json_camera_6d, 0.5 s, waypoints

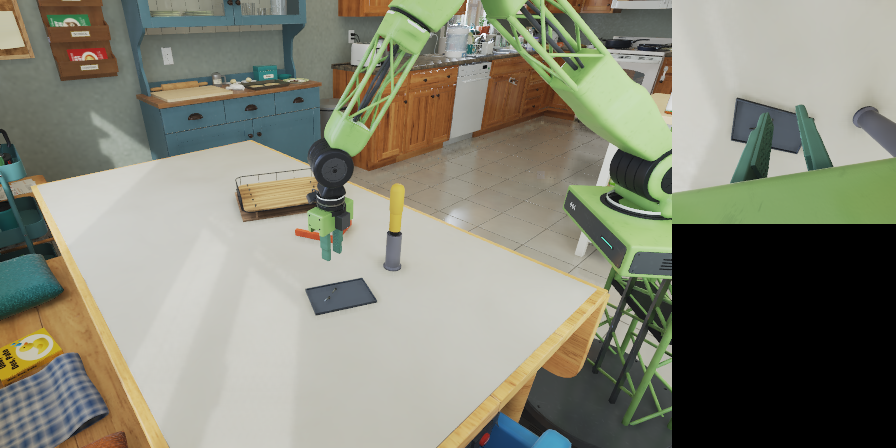R -10 78 992, 1 87 50, 64 -39 66, 30. Base. Camera 600, -1 -89 -47
{"arm": {"position": [-0.010, 0.078, 0.992], "rotation": [-0.767, -0.313, 0.560, 0.642, -0.390, 0.661], "gripper": 0.030}, "base": [0.000, 0.000, 0.000]}

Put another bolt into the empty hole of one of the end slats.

{"arm": {"position": [-0.002, 0.145, 0.967], "rotation": [-0.855, -0.244, 0.458, 0.519, -0.403, 0.754], "gripper": 0.030}, "base": [0.000, 0.000, 0.000]}
